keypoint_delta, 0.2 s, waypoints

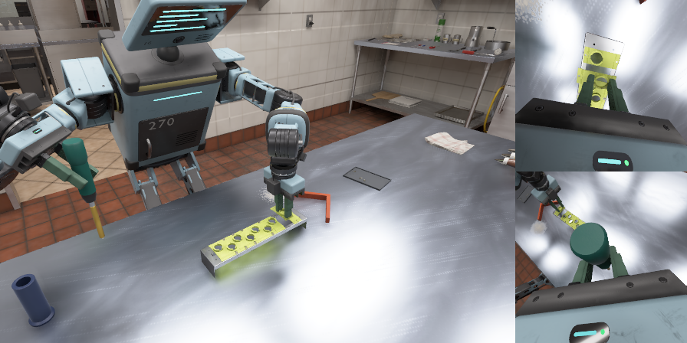R -327 298 504, 72 69 -5, -6 0 -100, 29. L 72 516 691, 5 100 4, 61 0 -79, 25. Base. Camera 601, 0 49 87, 100 0 0

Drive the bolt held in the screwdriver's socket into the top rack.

R499499500499500471503500530 L501512501499500503505501496
